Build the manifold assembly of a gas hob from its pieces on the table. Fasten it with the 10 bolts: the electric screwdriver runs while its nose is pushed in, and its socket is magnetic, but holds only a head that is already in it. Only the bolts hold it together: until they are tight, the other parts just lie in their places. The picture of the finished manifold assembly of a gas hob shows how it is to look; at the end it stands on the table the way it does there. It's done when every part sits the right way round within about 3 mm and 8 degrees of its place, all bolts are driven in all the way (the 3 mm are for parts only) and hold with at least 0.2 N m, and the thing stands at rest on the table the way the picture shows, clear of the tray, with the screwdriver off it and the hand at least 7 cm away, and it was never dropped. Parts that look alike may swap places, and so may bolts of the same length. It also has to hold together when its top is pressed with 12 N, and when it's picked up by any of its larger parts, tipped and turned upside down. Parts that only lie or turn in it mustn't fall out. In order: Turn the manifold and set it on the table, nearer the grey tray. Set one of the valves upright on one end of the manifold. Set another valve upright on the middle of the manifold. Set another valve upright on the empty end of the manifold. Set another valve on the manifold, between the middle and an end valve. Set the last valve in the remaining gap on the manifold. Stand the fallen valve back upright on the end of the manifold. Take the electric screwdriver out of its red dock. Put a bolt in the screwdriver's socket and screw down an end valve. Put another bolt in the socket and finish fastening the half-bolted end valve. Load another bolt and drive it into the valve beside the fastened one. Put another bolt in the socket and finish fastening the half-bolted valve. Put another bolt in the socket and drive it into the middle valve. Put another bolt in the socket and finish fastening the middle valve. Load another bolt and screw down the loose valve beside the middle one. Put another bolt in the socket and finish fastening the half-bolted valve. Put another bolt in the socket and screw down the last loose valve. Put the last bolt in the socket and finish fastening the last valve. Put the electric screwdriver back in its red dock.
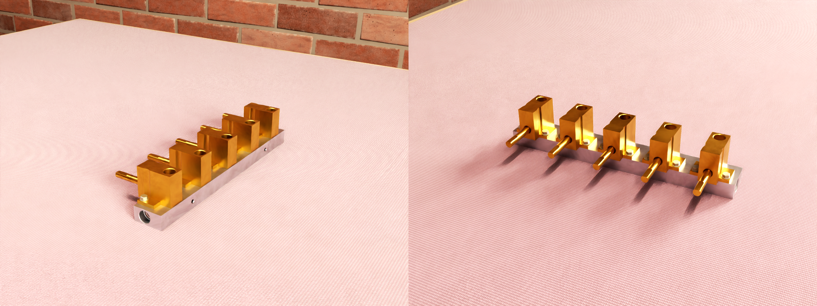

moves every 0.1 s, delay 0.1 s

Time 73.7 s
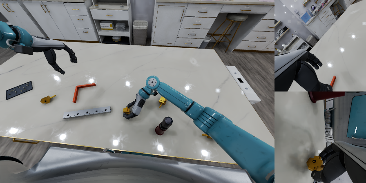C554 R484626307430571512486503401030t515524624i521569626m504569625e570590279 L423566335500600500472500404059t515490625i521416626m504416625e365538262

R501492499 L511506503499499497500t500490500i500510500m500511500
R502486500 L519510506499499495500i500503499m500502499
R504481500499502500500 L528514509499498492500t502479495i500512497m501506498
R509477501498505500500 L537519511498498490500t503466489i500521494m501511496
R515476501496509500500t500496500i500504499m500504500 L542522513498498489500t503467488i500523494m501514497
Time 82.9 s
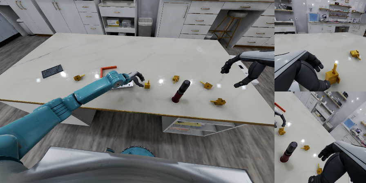C554 R592567315500600500493500600059t515510624i521584625m504584625e631548236 L510623356567574494491500400038t515480625i521427625m504427625e417589290

L512515498
L508511499
L505508499
L504505499
hold
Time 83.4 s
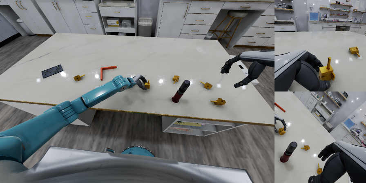C554 R592567315500600500493500600059t515510624i521584625m504584625e631548236 L514628355568573495492500400038t515480625i521427625m504427625e421592289

hold
Lt500497500i500501500m500502500
Lt500494500i500504500m500505500
hold
Lt500495500i500504500m500505500
Lt500495500i500505500m500505500
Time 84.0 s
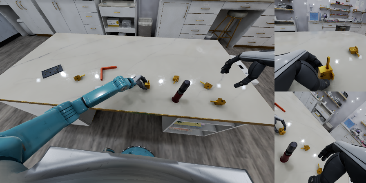C554 R592567315500600500493500600059t515510624i521584625m504584625e631548236 L515628355568573495492500400029t515475625i521430625m504431625e421592289

Lt500496500m500505500
Lt500495500i500505500m500505500
Lt500496500i500505500m500505500
Lt499496500i500505500m499500500
Lt500498499i500501499m500501499
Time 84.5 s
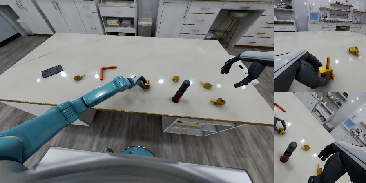C555 R592567315500600500493500600059t515510624i521584625m504584625e631548236 L515628355568573495492500400018t516469625i521436626m504437626e421592289

Lt501492497i500504498m500503498
Lt501486495i500508497m500506498
Lt501485495i500510497m500506498
Lm500506498
hold
L500500500
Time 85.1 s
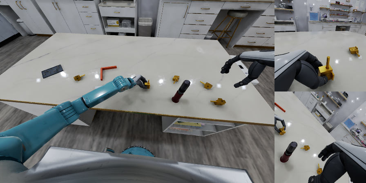C554 R592567315500600500493500600059t515510624i521584625m504584625e631548236 L515628355568573495492500400015t515467624i522437625m504437625e421592288

Lt502486496
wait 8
L500498500
L501495500
L501490501
L500484501501501501500i499509497
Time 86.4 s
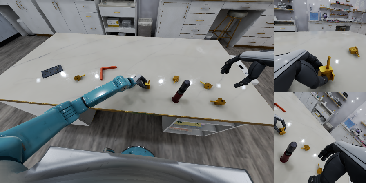C555 R592567315500600500493500600059t515510624i521584625m504584625e631548236 L515627355567574495492500400015t515467624i522437625m504437625e421591289

L498482501503503503500t503486496
L496484501505505505500
L494487500507507507500e490487510
L492491499509508510500
L491493500510510511500
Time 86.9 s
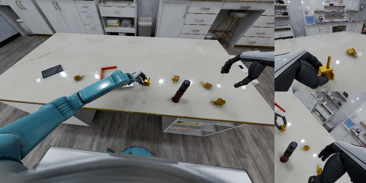C555 R592567315500600500493500600059t515510624i521584625m504584625e631547236 L512620355558581497482509402015t516467624i521437625m504438625e418586293

L491495500511510512500t501486495
L491495500511510512500
L491494499511510512500
L491494500511511511500
L491495500510510512500
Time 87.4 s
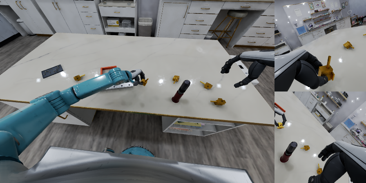C555 R592567315500600500493500600059t515510624i521584625m504584625e631547236 L507618356540592505461522411015t516467624i521437625m504438625e413580296

L492494500510510512500
L492495499511510512500
L492495500511510511500t501486496
L492495501511510511500
L492495500511510512500
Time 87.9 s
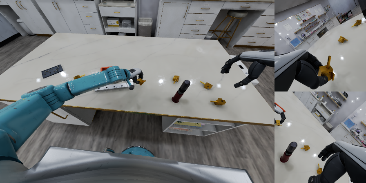C555 R592567315500600500493500600059t515510624i521584625m504584625e631547236 L502616356522596519440528425015t516468624i521437625m504438625e410575298

L491495499511510512500
L491496499510510512500
L490496499510510512500e492486504
L490497499511510512500
L490496500511510511500
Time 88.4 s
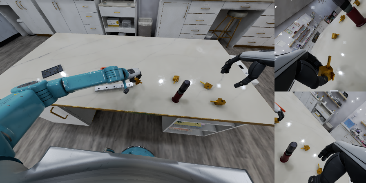C555 R592567315500600500493500600059t515510624i521584625m504584625e631547236 L496614357506593536422526443015t516468624i521437625m504438625e406569300

L490497500510510512500
L491497499510511512500
L491497499511510512500
L491497499511510512500
L491498498511510512500m501505498
